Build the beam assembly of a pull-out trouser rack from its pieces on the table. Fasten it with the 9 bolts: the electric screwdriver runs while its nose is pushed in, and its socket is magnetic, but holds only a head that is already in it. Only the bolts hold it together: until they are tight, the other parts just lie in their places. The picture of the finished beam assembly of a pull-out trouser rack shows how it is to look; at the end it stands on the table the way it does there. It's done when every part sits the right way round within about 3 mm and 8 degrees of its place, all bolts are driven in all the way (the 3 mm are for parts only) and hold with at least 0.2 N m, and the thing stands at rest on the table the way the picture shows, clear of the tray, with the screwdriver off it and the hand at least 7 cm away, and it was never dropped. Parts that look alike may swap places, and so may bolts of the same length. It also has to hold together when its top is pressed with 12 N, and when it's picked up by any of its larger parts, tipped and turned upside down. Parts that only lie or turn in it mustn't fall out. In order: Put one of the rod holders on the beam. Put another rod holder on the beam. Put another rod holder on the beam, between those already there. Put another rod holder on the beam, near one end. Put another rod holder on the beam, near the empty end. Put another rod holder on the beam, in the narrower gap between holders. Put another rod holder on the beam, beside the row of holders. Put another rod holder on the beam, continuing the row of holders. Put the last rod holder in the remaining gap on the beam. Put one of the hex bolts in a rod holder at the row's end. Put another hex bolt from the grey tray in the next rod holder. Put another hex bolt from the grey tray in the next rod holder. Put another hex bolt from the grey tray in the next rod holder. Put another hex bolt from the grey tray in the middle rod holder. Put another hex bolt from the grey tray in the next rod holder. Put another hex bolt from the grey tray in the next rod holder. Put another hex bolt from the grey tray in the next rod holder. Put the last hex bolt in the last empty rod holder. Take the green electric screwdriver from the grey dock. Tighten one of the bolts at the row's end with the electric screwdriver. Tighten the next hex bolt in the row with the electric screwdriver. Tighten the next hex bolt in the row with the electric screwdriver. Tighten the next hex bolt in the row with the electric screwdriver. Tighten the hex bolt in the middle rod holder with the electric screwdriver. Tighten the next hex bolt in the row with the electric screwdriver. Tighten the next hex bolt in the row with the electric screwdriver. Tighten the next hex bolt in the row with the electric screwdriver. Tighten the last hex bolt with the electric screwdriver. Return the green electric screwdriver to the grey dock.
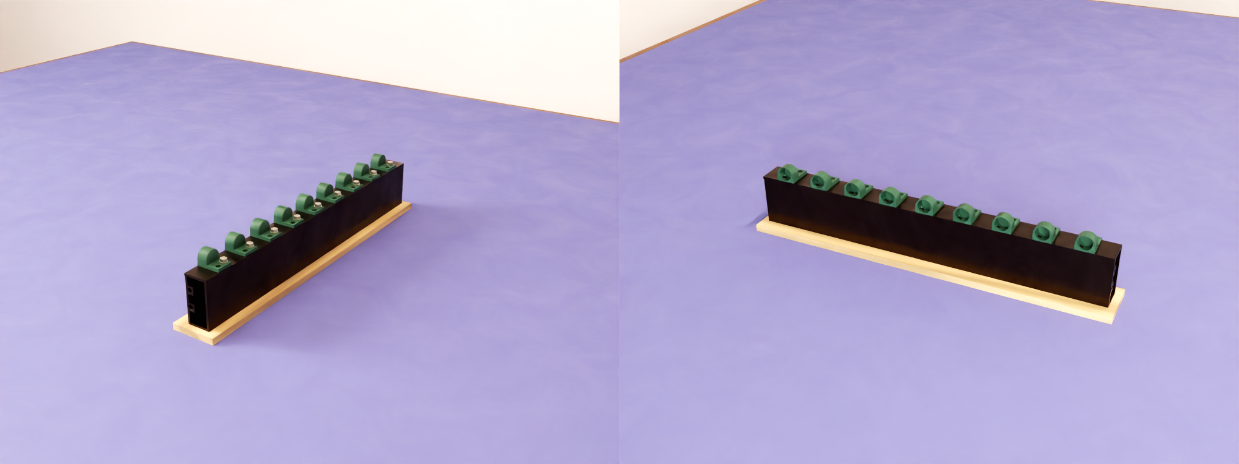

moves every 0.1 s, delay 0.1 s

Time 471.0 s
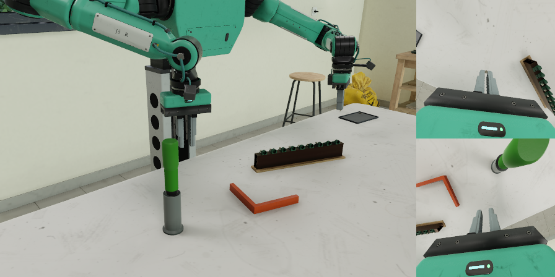C522 R487591458500600500406500466015e401504475 L617602569509599493452498412006e628549667

L472503452489524487500e498515465
L473504452488525488500
L473507453487525489500
L473511455486525490500
L474515459486523492500
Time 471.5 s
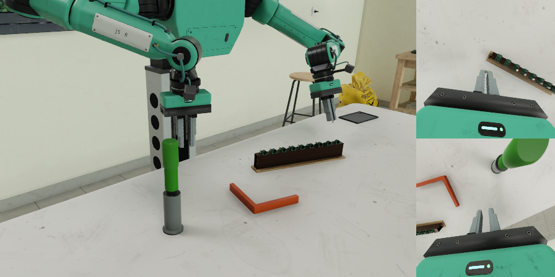C522 R487591458500600500406500466015e401504475 L602604544521592466418498442006e626557650

L479518467488519494500
L485519475490514496500e494510493
L492517487494508498500
L497512496497504500500
L500506500
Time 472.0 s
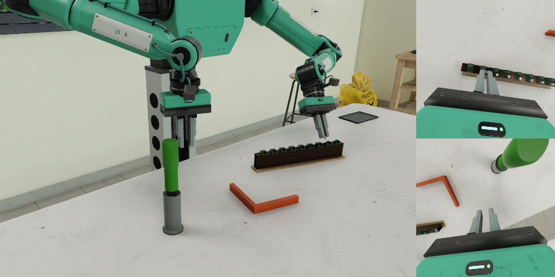C522 R487591458500600500406500466015e401504475 L594613530517582446406498466006e623564644

L501502502500500500500
hold
hold
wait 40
L500500501
L501501501
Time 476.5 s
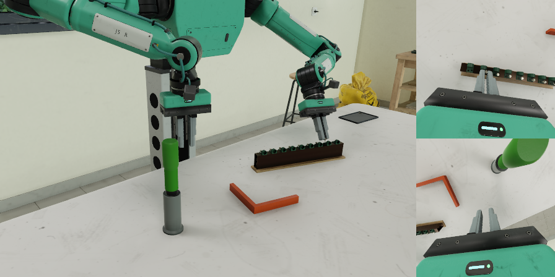C522 R487591458500600500406500466015e401504475 L594614530517582446406497467006e622564645

L501502501
L500502501
L500502501
L500502501
L500502501
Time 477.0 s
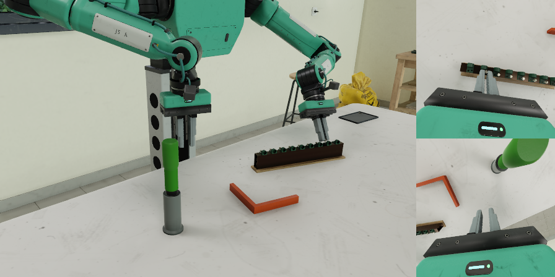C522 R487591458500600500406500466015e401504475 L594616530517582446406497467006e622565645

L500503502
L500499501
hold
L500499501
hold
